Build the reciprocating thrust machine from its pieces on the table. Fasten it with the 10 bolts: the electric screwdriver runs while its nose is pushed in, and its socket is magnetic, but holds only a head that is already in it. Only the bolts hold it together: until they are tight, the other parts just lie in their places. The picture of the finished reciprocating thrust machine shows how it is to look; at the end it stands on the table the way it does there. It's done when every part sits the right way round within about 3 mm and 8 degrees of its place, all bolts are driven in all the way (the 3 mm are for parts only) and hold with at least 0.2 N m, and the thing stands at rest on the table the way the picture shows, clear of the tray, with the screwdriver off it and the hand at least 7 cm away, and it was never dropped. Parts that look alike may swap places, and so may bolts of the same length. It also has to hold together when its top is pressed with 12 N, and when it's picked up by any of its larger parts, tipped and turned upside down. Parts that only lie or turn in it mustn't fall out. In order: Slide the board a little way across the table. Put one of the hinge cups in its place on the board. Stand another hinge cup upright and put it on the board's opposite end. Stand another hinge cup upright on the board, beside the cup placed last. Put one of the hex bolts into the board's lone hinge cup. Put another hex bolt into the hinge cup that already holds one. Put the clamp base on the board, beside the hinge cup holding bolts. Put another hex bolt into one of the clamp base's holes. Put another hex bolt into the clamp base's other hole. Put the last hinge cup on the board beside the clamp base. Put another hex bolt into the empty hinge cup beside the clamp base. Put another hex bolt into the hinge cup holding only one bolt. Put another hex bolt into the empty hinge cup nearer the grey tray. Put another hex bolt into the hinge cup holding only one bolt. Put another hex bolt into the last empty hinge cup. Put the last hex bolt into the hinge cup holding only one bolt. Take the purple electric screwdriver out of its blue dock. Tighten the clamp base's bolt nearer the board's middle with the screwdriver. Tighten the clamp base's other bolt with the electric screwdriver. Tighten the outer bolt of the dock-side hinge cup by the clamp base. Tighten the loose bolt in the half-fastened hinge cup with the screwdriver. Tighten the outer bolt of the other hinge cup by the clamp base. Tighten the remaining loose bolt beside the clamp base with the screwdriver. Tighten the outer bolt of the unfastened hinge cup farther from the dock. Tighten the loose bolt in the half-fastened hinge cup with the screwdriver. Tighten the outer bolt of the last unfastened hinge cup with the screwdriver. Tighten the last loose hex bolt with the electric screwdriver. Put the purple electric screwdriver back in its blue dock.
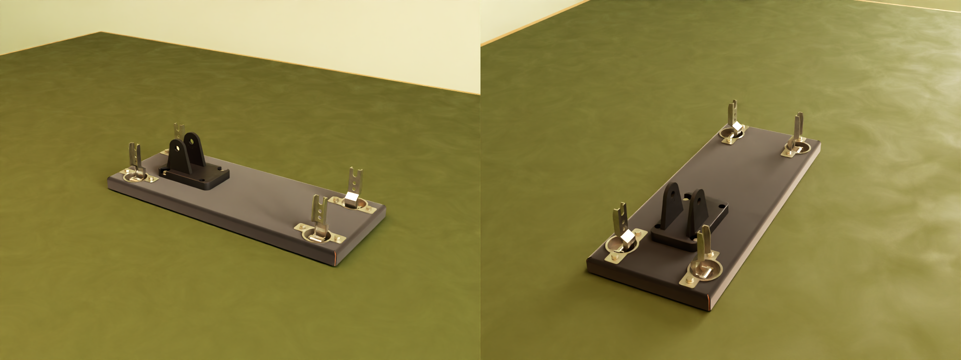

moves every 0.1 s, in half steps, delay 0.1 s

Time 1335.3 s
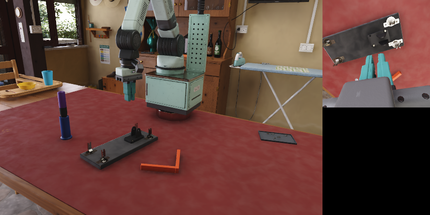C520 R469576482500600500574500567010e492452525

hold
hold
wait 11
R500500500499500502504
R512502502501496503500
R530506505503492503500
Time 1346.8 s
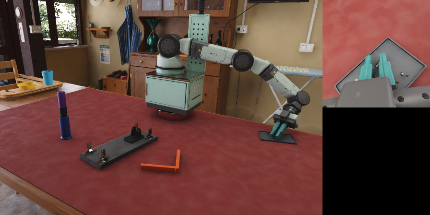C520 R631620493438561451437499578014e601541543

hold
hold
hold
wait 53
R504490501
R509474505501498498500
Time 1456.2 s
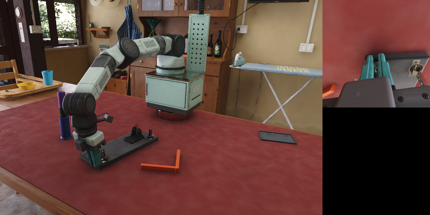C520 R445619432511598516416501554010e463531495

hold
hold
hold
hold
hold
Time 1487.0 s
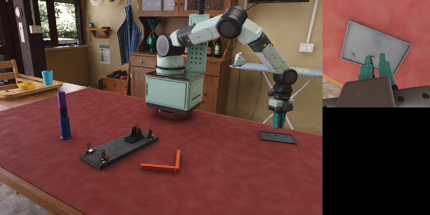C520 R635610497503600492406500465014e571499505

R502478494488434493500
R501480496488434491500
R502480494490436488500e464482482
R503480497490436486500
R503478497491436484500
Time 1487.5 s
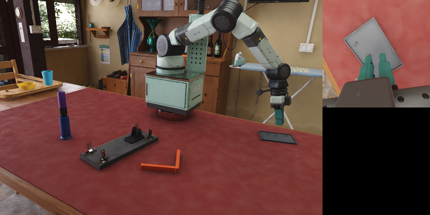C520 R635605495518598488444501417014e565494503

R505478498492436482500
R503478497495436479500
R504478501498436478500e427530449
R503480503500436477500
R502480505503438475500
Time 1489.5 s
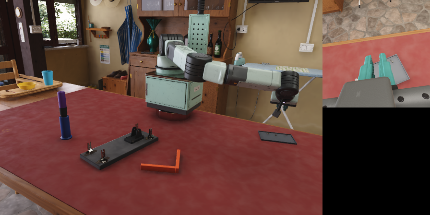C520 R636586498538562569588500452014e536541483

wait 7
R499500502e503470497
Re508440497
Re513430499
Re518436503
Re523438507
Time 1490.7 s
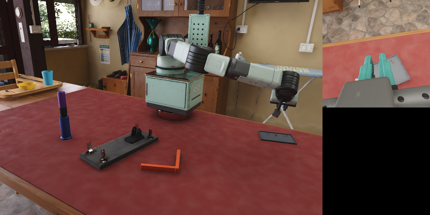C520 R636587499538562569588500452014e538532482

Re526440510
Re529444513
Re532448517
Re533452519
Re536456522
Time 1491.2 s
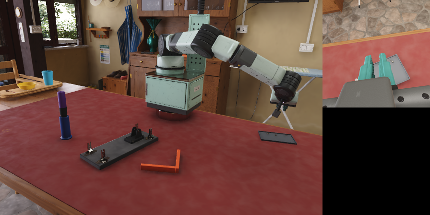C520 R635587498538562569587500451014e546513486

Re539460526
Re551452534
Re569436548
Re588424561
R505494493499502497500e579440558
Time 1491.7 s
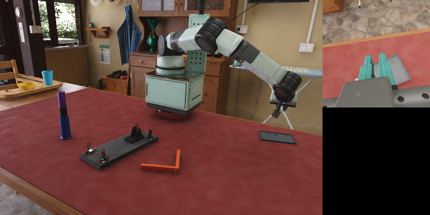C520 R635588499537561570588502452014e551509489

R500498494e555472542
Re534488528
hold
hold
R500500500
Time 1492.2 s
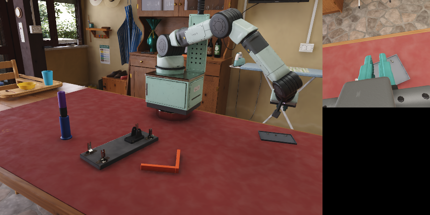C520 R635587498538561569587500451014e564500499

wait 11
R500510500
R500526500
R500550500
R500574500
R501582503
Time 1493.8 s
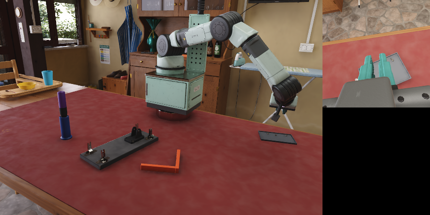C520 R635592498538561569587501451014e564505498

R504574506e516556498
R505560508
R505542508
R504526506
R502514505
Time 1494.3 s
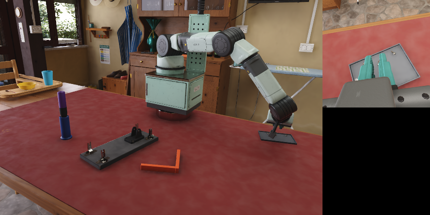C520 R636610500538561569587501451014e568518497

R500510504
R501506503
hold
hold
hold
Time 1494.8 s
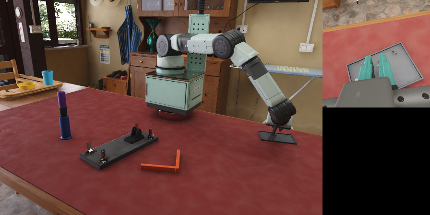C520 R637612501538561569587501451014e568520497

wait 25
R501506503500504500500
R502516505500508500500
R503522508500512500500
R504524506500512500500
R502522505500508500500
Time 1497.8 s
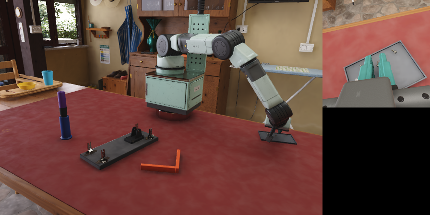C520 R637616502543561567584501446014e567521496

R502518505
R502514505500502500500
R503510503
R501506503
hold
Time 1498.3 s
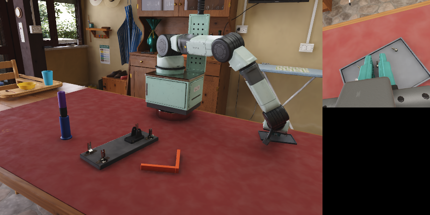C520 R638620503544561565582501443014e567523496

R500502500
hold
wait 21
R500500500500500500486
hold
hold
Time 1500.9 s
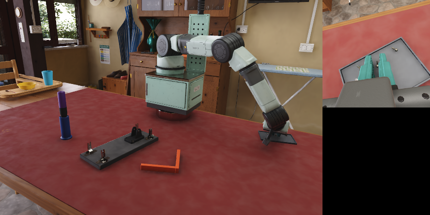C520 R638620503544561565582501443014e567524496

hold
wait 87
R499490497
R495474492
R485458484
R469450480497500501500
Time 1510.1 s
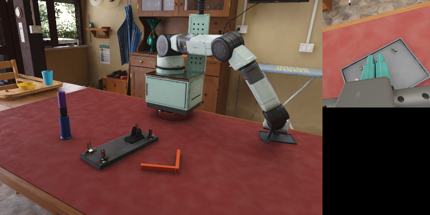C520 R638618502545561565582500443006e566521496

R448456474494502504500e472434494
R422474470491504507500
R404492470488506508500
R396496469488506508500
R399496468488504510500e455450494
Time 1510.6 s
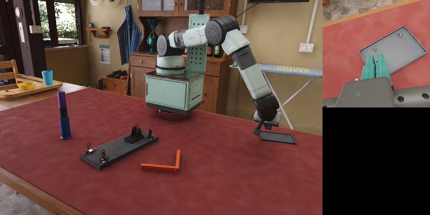C520 R621609495544567559580500440006e557505493

R397496467488504510500
R399496468488506510500
R398498465488506510500e458460499
R401498467489504511500
R397498467489506511500
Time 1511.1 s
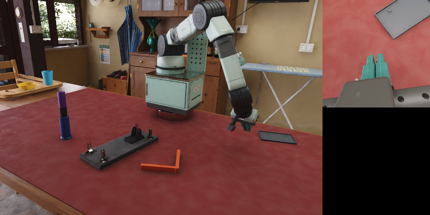C520 R594608487541577549577500436006e544493492

R397496467488506510500
R399494468488506510500
R397494467489506513500e466472506
R398494470489506511500
R394496468489506511500
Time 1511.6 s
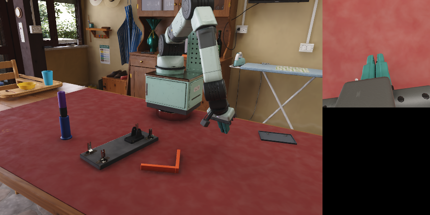C520 R567607478536585538573500432006e532485492

R398498470489506511500e468484505
R397496467489506513500
R400494470489504513500
R396494469489506513500
R399494468489506511500e450490502
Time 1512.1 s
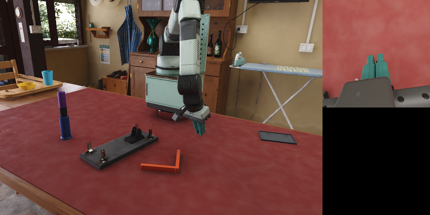C520 R539606470528592527570500428006e523480493

R401494467489506511500
R398494465489506513500
R399494468491506514500e449498504
R399494468491506512500
R399496468489506511500
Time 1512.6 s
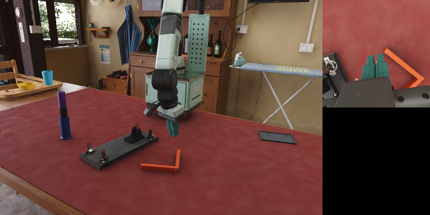C520 R512604461519597517565500424006e509478494

R396496469489506513500
R394494468489506513500e454506504
R394494468491506514500
R397494472491506514500
R394494468491506514500
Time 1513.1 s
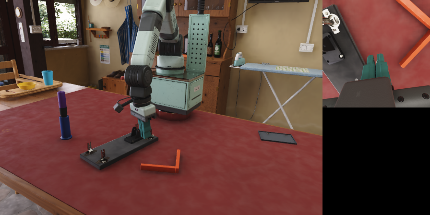C520 R484603452509599507561500421006e497480495

R403496469491506512500
R408498471491506512500
R423502477492504510500
R444512483495504509500
R468528490496502505500
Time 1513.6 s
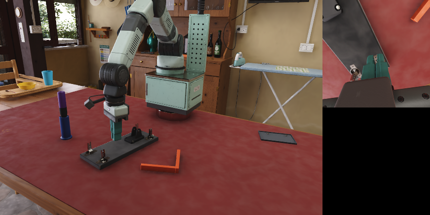C520 R459602445499600499557500418006e488484495

R481542493e478532491
R491546496
R498538499
R500526500
R500516500
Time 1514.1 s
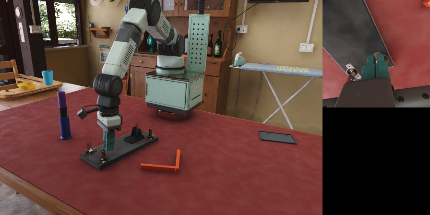C520 R454611443497600498556500417006e484492492

R500508500
R500506500
hold
R500502500
hold
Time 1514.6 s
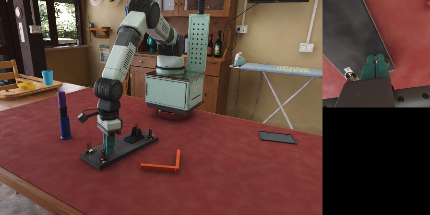C520 R454614443496600497556500417006e483494491

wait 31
R500502500
R499506497
R499508497499500502500
R500508500
R500508500
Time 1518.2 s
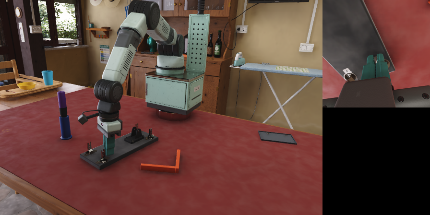C520 R454615443496600497556500417006e483495491

R500508500
R500506500
R500504500
R498504499
R498504499499498504500
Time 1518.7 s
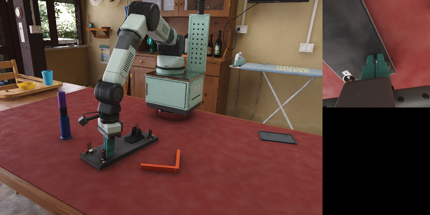C520 R454617443496600497556500417006e483496491

R498502499496498505500
R500502500495500507500
R500500500495502509500
R500500500494500510500
R500502500495502509500
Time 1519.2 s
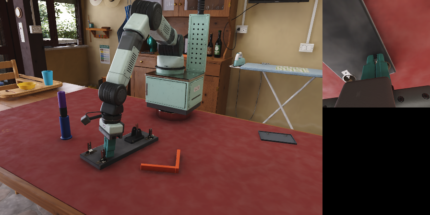C520 R454618443489599493557500418006e487495490

R502502501496508505500
R502504501499514502500
R500504500500516500500
R503504499500520500500
R503504499500526500500
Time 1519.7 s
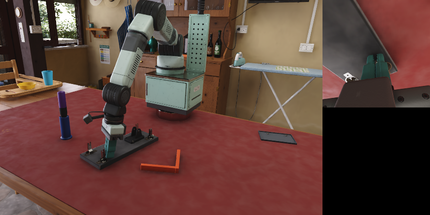C520 R454618443486599492548500412006e489495489

R503504499500522500500
hold
hold
hold
hold
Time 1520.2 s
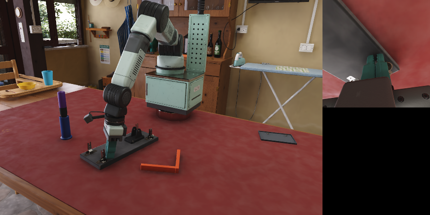C520 R454619443485599494537500407006e492497488

hold
hold
hold
hold
hold
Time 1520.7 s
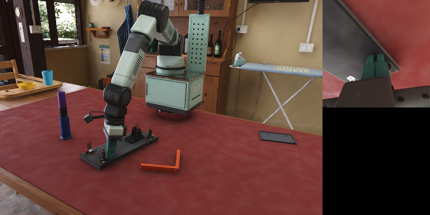C520 R454619443485599494537500407006e492497488

hold
hold
hold
hold
hold
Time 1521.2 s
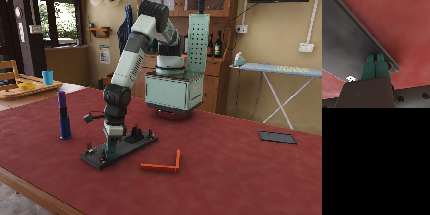C520 R454619443485599494537500407006e492497488

hold
hold
hold
hold
hold
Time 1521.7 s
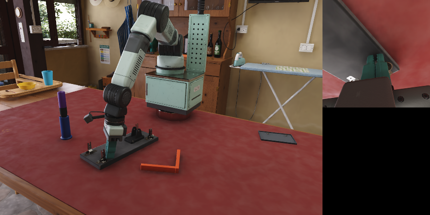C520 R454619443485599494537500407006e492497488

hold
hold
hold
hold
hold
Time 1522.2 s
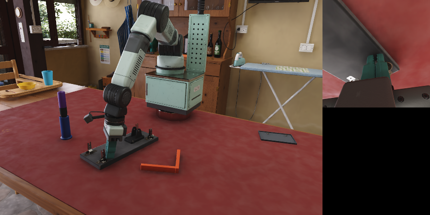C520 R454619443485599494537500407006e492497488

hold
hold
hold
hold
hold
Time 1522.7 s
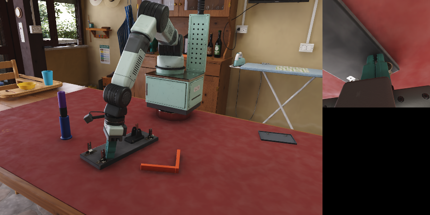C520 R454619443485599494537500407006e492497488

hold
hold
R500502500500502500514
R500502500500502500504
hold
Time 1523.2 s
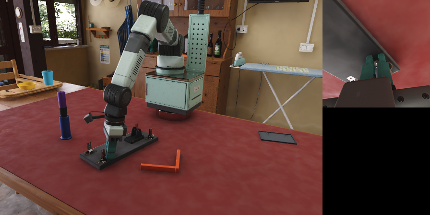C520 R454619443485599494536500407016e492497488

hold
hold
hold
hold
hold
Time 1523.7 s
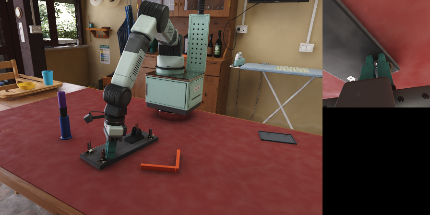C520 R454619443485599494536500407010e492497488

hold
hold
hold
hold
hold
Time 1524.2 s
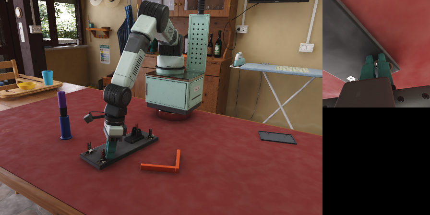C520 R454619443485599494536500407010e492497488

hold
hold
hold
hold
hold
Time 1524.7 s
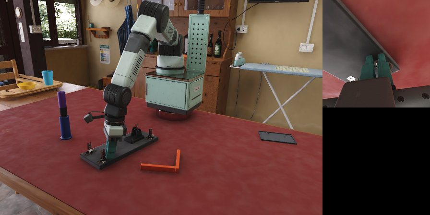C520 R454619443485599494536500407010e492497488

hold
hold
hold
hold
hold
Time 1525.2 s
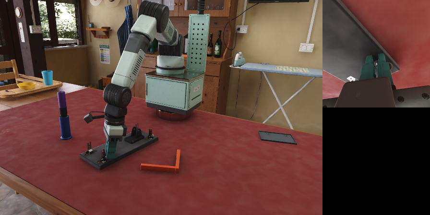C520 R454619443485599494536500407010e492497488

hold
hold
hold
hold
hold
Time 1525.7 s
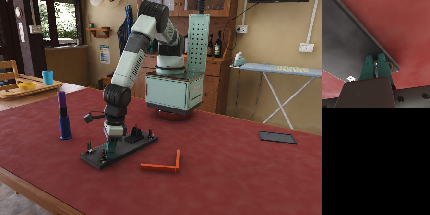C520 R454619443485599494536500407010e492497488

hold
hold
hold
hold
hold
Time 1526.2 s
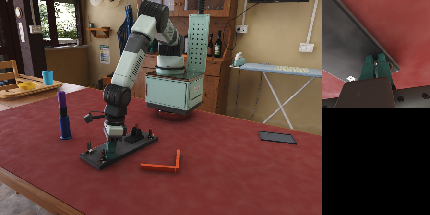C520 R454619443485599494536500407010e492497488

hold
hold
hold
hold
hold
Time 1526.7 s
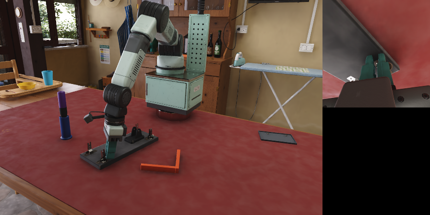C520 R454619443485599494536500407010e492497488

hold
hold
hold
hold
hold
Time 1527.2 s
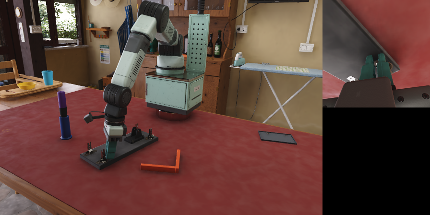C520 R454619443485599494536500407010e492497488

hold
hold
hold
hold
hold
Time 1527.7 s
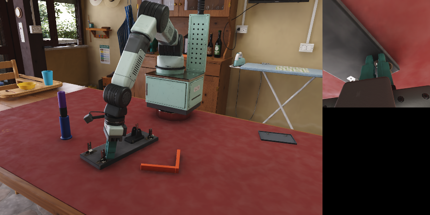C520 R454619443485599494536500407010e492497488

hold
hold
hold
hold
hold
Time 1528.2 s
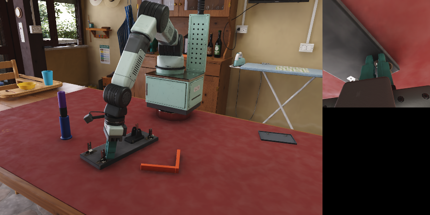C520 R454619443485599494536500407010e492497488

hold
hold
hold
hold
hold
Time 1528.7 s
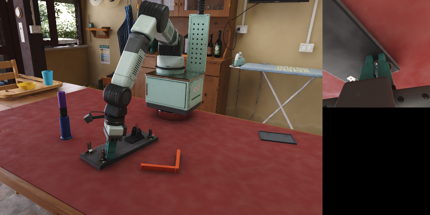C520 R454619443485599494536500407010e492497488

hold
hold
hold
hold
hold
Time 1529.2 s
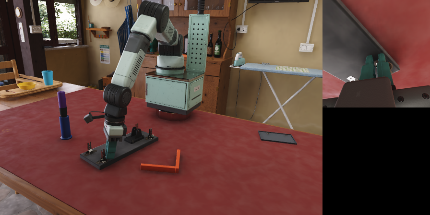C520 R454619443485599494536500407010e492497488

hold
hold
hold
hold
hold
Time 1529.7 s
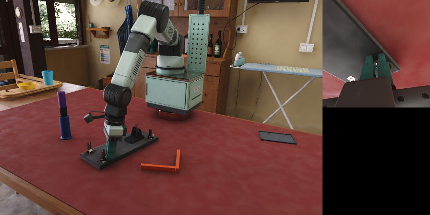C520 R454619443485599494536500407010e492497488

hold
hold
hold
hold
hold
